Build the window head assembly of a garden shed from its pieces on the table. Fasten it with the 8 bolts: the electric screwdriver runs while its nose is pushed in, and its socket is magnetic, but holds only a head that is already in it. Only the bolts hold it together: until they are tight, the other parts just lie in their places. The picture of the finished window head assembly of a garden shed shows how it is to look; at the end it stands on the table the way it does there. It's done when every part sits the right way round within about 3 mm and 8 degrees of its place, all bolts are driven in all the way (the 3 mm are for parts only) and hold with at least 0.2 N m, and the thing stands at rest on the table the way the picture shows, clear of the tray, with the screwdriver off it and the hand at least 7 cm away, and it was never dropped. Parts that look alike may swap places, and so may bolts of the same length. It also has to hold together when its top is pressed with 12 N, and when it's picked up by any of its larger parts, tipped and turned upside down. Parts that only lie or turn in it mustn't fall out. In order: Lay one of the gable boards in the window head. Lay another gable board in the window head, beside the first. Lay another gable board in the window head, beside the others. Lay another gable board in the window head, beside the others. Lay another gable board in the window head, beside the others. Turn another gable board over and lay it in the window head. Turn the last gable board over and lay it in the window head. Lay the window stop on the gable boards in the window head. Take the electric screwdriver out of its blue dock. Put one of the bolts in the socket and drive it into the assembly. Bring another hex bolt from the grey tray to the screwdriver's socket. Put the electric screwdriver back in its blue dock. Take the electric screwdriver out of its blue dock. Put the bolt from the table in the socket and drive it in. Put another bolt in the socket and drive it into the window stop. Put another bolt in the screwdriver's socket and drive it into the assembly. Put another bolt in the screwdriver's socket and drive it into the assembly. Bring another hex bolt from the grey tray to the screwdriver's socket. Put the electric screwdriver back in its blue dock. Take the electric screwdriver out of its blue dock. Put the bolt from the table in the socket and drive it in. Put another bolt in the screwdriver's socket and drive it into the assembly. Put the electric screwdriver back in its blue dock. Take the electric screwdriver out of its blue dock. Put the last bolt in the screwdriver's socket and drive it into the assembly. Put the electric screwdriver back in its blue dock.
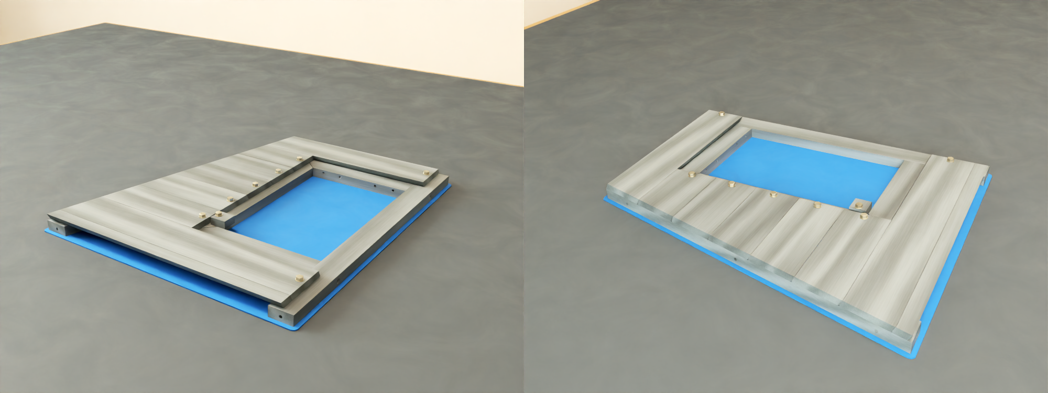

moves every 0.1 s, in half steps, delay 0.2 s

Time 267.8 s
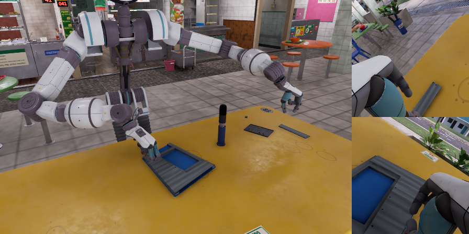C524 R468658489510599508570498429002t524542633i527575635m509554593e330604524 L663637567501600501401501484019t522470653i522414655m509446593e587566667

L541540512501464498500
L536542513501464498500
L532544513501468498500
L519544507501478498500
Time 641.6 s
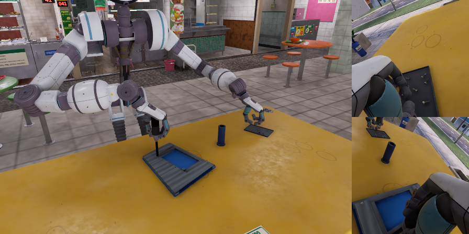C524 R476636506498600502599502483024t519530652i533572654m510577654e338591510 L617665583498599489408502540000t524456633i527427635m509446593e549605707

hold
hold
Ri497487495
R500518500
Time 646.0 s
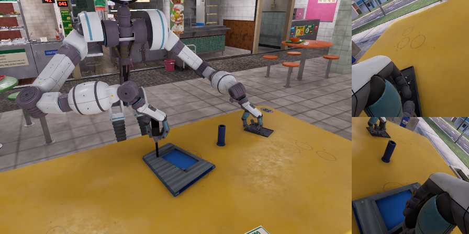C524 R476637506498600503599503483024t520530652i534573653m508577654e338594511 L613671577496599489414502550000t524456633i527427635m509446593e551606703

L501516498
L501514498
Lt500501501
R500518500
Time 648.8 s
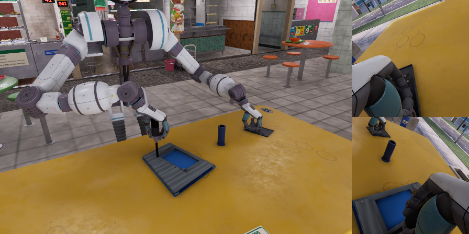C524 R476637506498600502599503483024t520530652i534572653m508576653e338594512 L613673577496599489414502550000t524450632i528433634m509444579e544614700

hold
hold
Rt506531491
hold
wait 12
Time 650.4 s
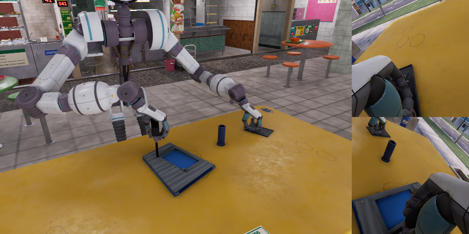C524 R476637506498600502599503483024t520530652i534572653m508576653e338594512 L613673577496599489414502550000t524450632i528433634m509444579e544614700

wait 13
Rt505531491
hold
hold
L500504500t501497499
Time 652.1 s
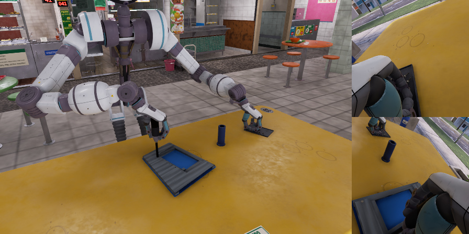C524 R476637506498600502599503483024t520530652i534572653m508576653e338594512 L613673577496599489414502550000t524450632i528433634m509444579e544614700

L500502500t500498499i500502499
L501492498
L501480498501502498500
L495470497502512496500i500501500m500500501
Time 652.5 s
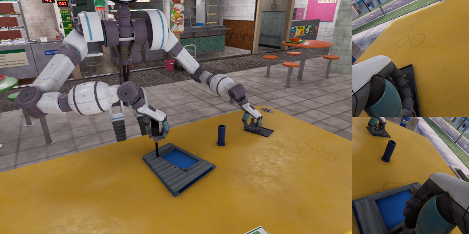C524 R476637506498600502599503483024t520530652i534572653m508576653e338594512 L613673577496599489414502550000t524450632i528433634m509444579e544614701

L487468499500524496500
L486472498500532496500m500501502
L487480499501536494500i500502499
L486484496501536494500
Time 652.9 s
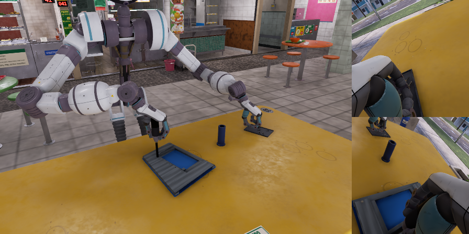C524 R476637506498600502599503483024t520530652i534572653m508576653e338594512 L611666576498599490420504560000t524450632i528433635m509444579e549607705

L483484494500536496500
R499518502 L481484493500538496500
L480486495502538496500
L479486497501538498500
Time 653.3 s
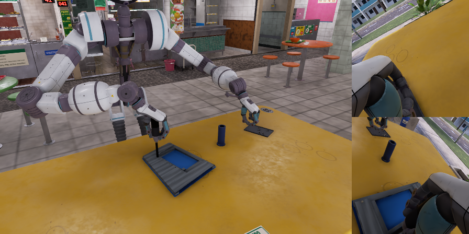C524 R476637506498600502599503483024t520530652i534572653m508576653e338594512 L607662576500600491440507580000t524450632i528433634m509445581e556594710

L479484497499538497500
L478482494499538497500
L475480493499536497500t501499500
L472480493499536497500
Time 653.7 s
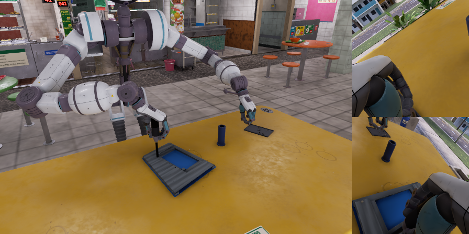C524 R476637506498600502599503483024t520530652i534572653m508576653e338594512 L602658575502600492469508595000t524450632i528433634m509445581e566578711

L470480493499538497500
L468478492496538498500t500498499
L468478492496538498500
L467480491496538498500
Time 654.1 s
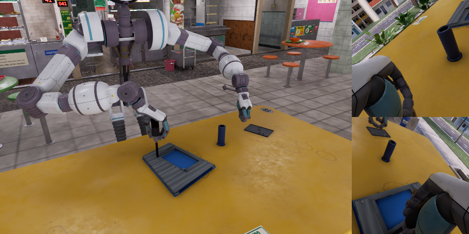C524 R476637506498600502599503483024t520530652i534572653m508576653e338594512 L596654574502600490493510599000t525450632i528434634m509445581e574562709

L464480492496538498500
L462480491496536498500
L460478492496536498500
L460476490495538497500
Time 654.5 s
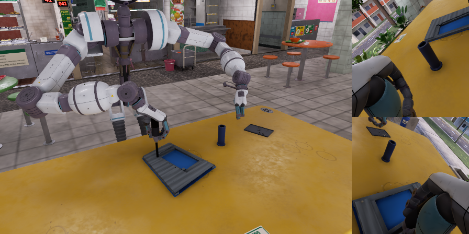C524 R476637506498600502599503483024t520530652i534572653m508576653e338594512 L589649572502599487521513597000t524450632i528434634m509445581e575561708

L459478489492538498500
L459480489492536498500
L458480491492536498500
L458482491490536498500
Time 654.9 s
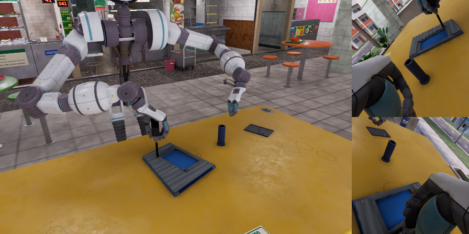C524 R476637506498600502599503483024t520530652i534572653m508576653e338594512 L579644570500598482547516587000t524450632i528434634m509445581e573567707

L458486491490536498500i500501500e497524488
L458488491488536497500
L458492491488536497500
L456498490486534498500
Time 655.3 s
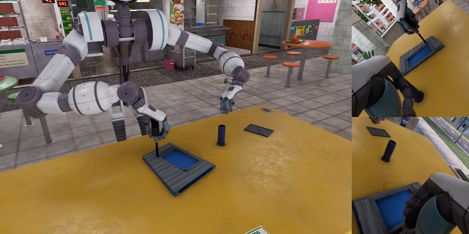C524 R476637506498600502599503483024t520530652i534572653m508576653e338594512 L569639568497596473571521567000t524450632i528434634m509445581e572572705

L455500488484532497500
L456504490485532495500e493532486
Rm500485494 L456508490485532495500
L459514489482532496500
